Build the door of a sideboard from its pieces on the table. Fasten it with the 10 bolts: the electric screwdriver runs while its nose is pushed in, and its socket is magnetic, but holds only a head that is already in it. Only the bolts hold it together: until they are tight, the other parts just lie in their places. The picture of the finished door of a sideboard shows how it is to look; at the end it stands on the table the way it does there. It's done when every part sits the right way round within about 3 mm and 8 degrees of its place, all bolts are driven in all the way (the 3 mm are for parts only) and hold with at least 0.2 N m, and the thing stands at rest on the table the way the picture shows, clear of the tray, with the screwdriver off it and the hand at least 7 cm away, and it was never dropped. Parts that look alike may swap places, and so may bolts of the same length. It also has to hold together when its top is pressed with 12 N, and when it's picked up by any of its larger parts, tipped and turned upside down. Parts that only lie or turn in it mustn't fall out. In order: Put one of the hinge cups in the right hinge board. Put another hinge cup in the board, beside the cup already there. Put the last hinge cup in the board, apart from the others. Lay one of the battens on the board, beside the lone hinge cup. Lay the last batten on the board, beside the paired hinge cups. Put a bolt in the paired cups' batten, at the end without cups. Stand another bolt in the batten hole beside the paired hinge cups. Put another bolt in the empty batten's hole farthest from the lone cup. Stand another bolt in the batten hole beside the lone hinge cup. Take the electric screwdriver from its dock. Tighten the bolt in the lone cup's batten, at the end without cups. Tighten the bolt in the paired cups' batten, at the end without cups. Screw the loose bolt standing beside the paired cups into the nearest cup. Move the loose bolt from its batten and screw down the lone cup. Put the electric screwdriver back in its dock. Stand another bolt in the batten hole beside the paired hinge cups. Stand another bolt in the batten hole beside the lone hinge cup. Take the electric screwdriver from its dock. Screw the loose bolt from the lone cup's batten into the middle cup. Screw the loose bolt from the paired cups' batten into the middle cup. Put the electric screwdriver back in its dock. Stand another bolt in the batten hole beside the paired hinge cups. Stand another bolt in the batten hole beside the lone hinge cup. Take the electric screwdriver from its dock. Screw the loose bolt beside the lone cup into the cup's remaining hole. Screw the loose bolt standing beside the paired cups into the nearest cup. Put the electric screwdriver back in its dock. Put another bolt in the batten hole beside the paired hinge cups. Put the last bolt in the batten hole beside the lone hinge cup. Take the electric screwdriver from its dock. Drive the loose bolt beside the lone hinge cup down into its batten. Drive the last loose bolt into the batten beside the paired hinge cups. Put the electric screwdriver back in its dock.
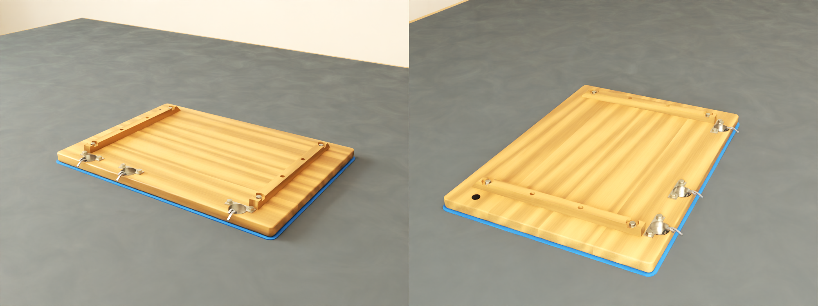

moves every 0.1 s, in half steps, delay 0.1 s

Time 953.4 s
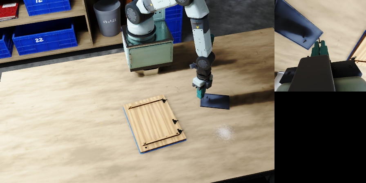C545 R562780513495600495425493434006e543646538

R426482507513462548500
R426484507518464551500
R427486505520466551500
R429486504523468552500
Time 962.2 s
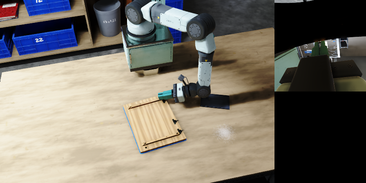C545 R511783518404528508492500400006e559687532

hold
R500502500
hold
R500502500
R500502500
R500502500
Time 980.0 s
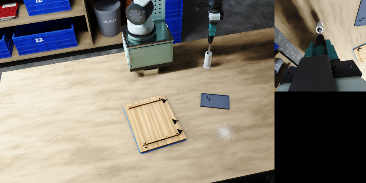C545 R585731584500600500490500400036e530615580

R457446438500544500500
R443466423500556500500
R438480418500560500500
R434492419500560502500
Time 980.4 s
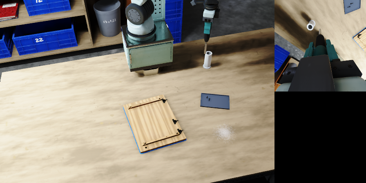C545 R576721571500600500459500409036e516610582

R435498423500558502500
R433504423498558500500
R431510426498556500500
R427514427500556500500
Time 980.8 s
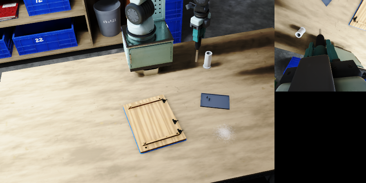C545 R562722555500600500425500434036e508608582

R425518427500556500500
R423520434500554500500
R420524439500556502500
R418526441500556502500
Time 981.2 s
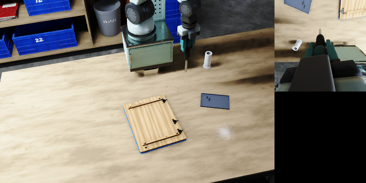C545 R546726541501600500405501470036e505608579

R420530441498554500500
R424532446498552500500
R423536450500552502500
R427538453500550500500
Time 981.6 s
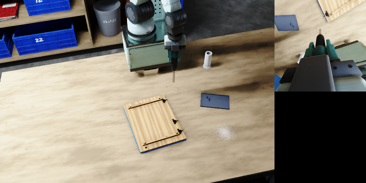C545 R529733529500600500400500510036e504609573

R435538458500546500500
R443538466500536500500
R455538474498524500500
R467536483498512500500
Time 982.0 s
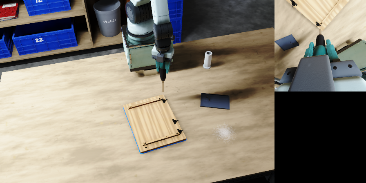C545 R515742521500600500408500539036e505612562

R479532489
R488522493
R497512497
hold
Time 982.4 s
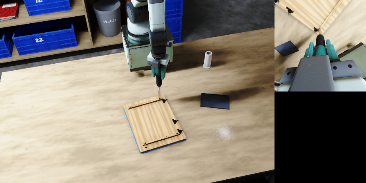C545 R511748518500600500409500542036e505616554

R500500500
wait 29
R500500500
R500502500
R500504500
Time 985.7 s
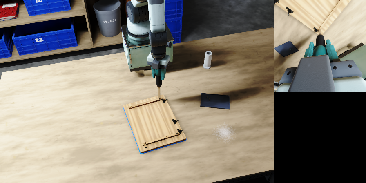C545 R511748518500600500409500542036e506616553

R500504500
R500504500
hold
hold
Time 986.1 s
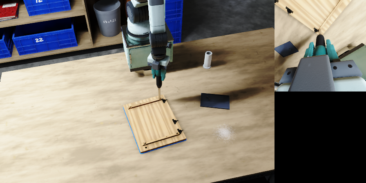C545 R511749518500600500409501542036e506617553

R500502502500488502500
R500502502500472502500
R500500500500462500500
R500500500502460500500
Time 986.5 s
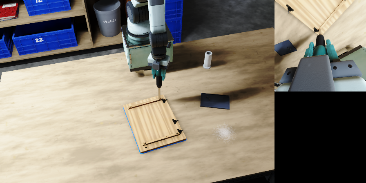C545 R512749518500600499406500533036e506617553

R500500500502460500500
R500500500500460500500
R500502502500460500500
R500500500500460500500
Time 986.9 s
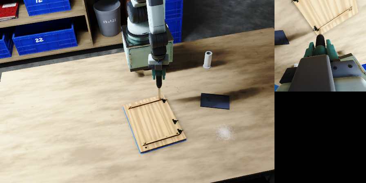C545 R512749518500600500400500505036e503617552

R500500500500460500500
R500500500500462500500
R500500500500462500500
R500500500500462500500
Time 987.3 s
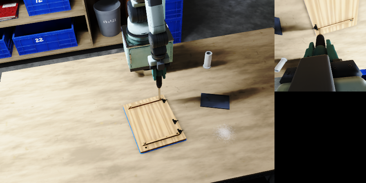C545 R512749518500600500403500476036e501616551

R500502500500462502500
R500500500500460502500
R498500500500460500500
R498500500500462500500
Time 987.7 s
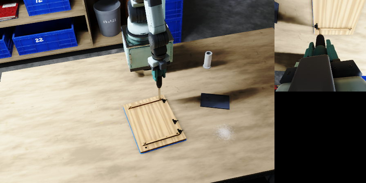C545 R512749518500600500414500449036e499617551

R500502500500474500500
hold
hold
R500500500
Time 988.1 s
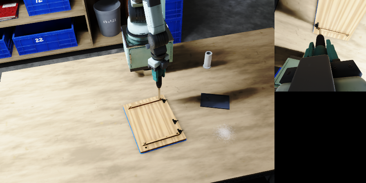C545 R511749518500600500425500434036e498617550

hold
hold
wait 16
R502500500500512500500
R501502498500528500500
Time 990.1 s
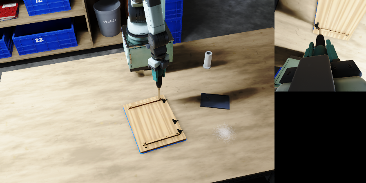C545 R511749518500600500425500434036e498617550

R502500500500538500500
R502500500500540500500
R502502501500540500500
R500500502500538500500
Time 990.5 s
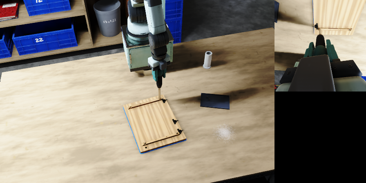C545 R512749518500600500411500454036e500617551

R499500504500540500500
R499500502500538500500
R498500500502538500500
R496500501502538500500
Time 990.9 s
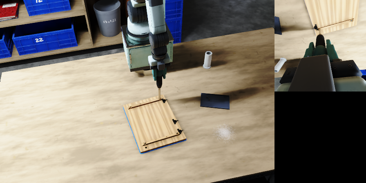C545 R512750518500600499402500481036e502617551

R496500501502540500500
R498500500500540500500
R500500498502538501500
R501500498502538501500
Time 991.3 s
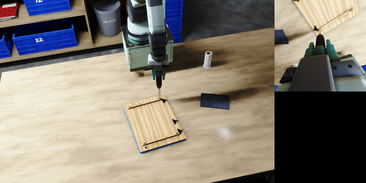C545 R511750518501600499401501510036e503617551

R502502500500540502500
R502500501500536502500
R500500502500512500500
R499500502500484500500
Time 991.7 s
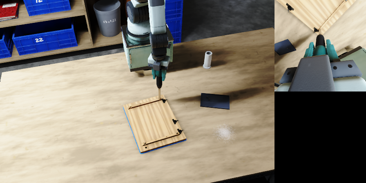C545 R512750518500600500407500537036e506617552

R498500500500466500500
R500502500500460500500
R500500500502458500500
R500500500500460500500
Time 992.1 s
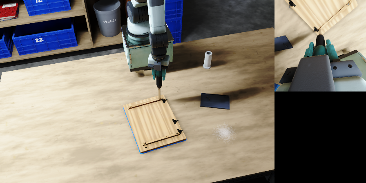C545 R512750518500600500402500519036e505617552

R500500500500462500500
R500500500500462500500
R500502500500460502500
R500500500500460500500
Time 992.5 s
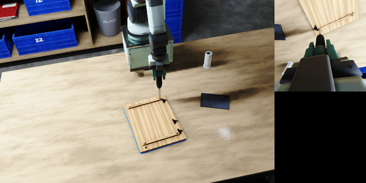C545 R512750518500600500400500490036e502617551

R500500500500462500500
R500500500500462500500
R500500500500460500500
R500502500500462500500
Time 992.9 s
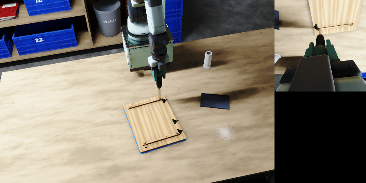C545 R512750518500600500407500462036e500617550

R500502500500460500500
R500500500500462500500
R500500500500474500500
hold
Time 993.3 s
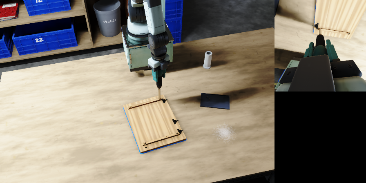C545 R512750518500600500422500438036e498617550

hold
hold
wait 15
R500500500500498500500
R500500500500476500500
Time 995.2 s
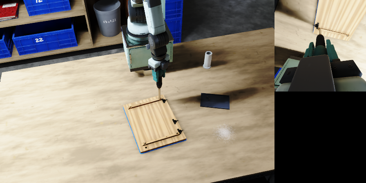C545 R512750518500600500425500434036e498617550

R500500500500448500500
R498498500500432500500
R498498500500432500500
R500494500500446500500
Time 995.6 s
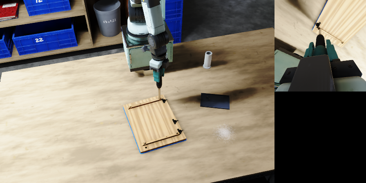C545 R512750518501600500454500411036e495617549

R500490500500466502500
R500486500500486502500
R500482500
R500478500500500500500
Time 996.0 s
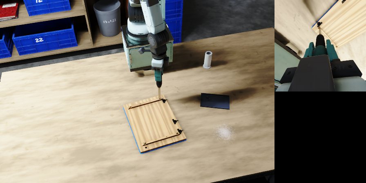C545 R512748518500600500474500403036e493617550

R500476500
R502476501
R504480501
R514494505
